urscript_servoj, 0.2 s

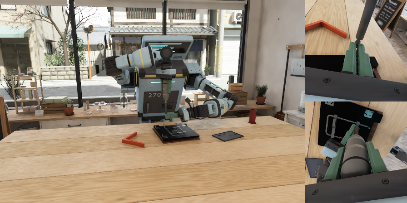R joints 141 19 -82 99 -70 101 -42, 451 -40 1022, 0 0 -100, -82 -58 0, 37. L joints 91 37 -75 102 138 -40 104, 453 -32 863, -18 -97 -18, -98 18 2, 3. Torso joints 320. Base. Camera 1572 -287 1201, -97 15 -21, 15 99 -1
servoj([2.4654, 0.3339, -1.4235, 1.7202, -1.2267, 1.7662, -0.7407]) # right
rq_move(170) # right
servoj([1.5919, 0.6441, -1.3149, 1.7867, 2.4172, -0.6907, 1.8221]) # left
rq_move(249) # left
set_torso([0.320])
set_base([0.000, 0.000, 0.0000])

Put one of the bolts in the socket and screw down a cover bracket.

servoj([2.4570, 0.3361, -1.4279, 1.7280, -1.2337, 1.7586, -0.7376]) # right
rq_move(193) # right
rq_move(254) # left
